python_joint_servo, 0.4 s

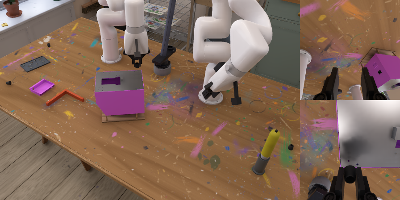R joints 36 -8 20 122 4 65 15, 297 38 248, 0 2 -100, 63 -78 -2, 16. L joints -32 -31 -3 143 20 83 21, 318 406 248, 2 -43 -90, 86 -45 23, 34. Camera 1132 649 928, -63 -41 -66, -55 84 1
right.servo_j([0.628, -0.139, 0.349, 2.127, 0.063, 1.132, 0.270])
right.gripper.move(0.016)
left.servo_j([-0.559, -0.547, -0.048, 2.498, 0.357, 1.443, 0.361])
left.gripper.move(0.034)

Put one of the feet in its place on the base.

right.servo_j([0.631, -0.134, 0.354, 2.123, 0.055, 1.137, 0.276])
right.gripper.move(0.000)
left.servo_j([-0.750, -0.590, 0.044, 2.582, 0.143, 1.237, 0.750])
